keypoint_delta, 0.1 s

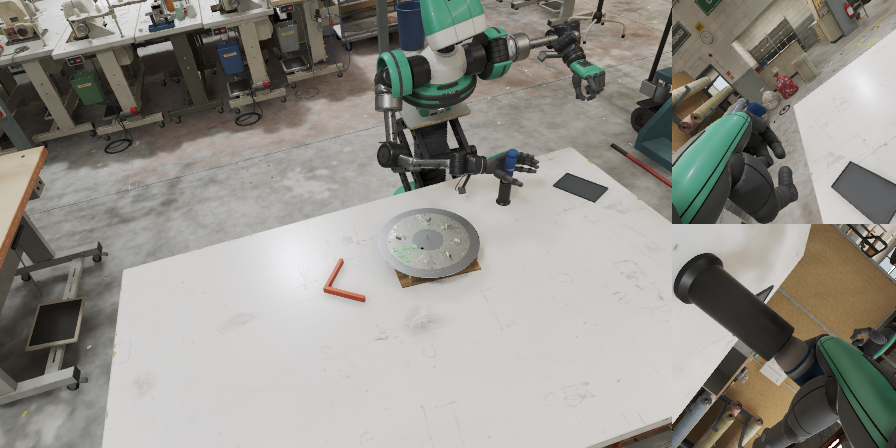R 497 934 1212, 77 8 -63, 62 14 77, 96, tips 16 -12 123, 21 105 124, 4 106 126, -12 105 122, -28 101 104. L 725 795 1397, 11 91 -41, -23 42 88, 2, tips 17 -34 106, 18 -60 108, 7 -43 74, -10 -40 66, -21 -39 59. Base. Camera 1064, -8 66 75, 99 13 0

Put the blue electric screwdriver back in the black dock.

R491501508503500504497499497t500500500i500500500m500501500r500501500l500502499 L500500500499502503501498495t500500500i500500500m500500500r500499500l500500500 B500500500
